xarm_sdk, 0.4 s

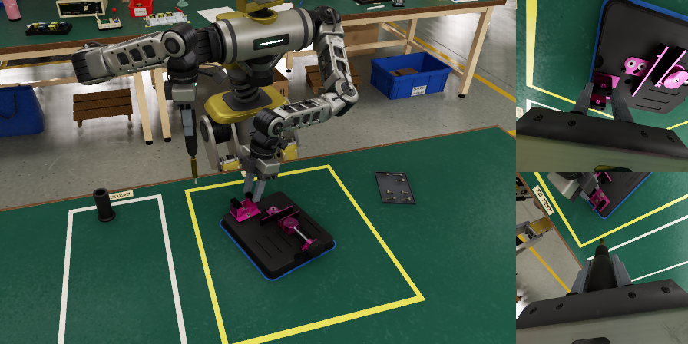R 339 -342 297, 0 0 -100, 92 -38 0, 34. L 393 -204 78, 3 -25 -97, 99 13 0, 33. Base. Camera 1231 -603 841, -72 36 -60, 45 89 0
right.set_servo_cartesian([339.1, -342.4, 297.0, -180.0, 0.0, 67.4])
right.set_gripper_position(265)
left.set_servo_cartesian([392.7, -204.0, 77.5, -179.9, 14.7, 97.7])
left.set_gripper_position(257)
base.move(0.0, 0.0, 0.0)

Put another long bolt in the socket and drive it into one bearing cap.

right.set_servo_cartesian([346.9, -319.7, 293.9, -180.0, 0.0, 67.4])
right.set_gripper_position(187)
left.set_servo_cartesian([392.5, -203.4, 79.4, -180.0, 14.4, 97.6])
left.set_gripper_position(385)
base.move(0.0, 0.1, 0.0)
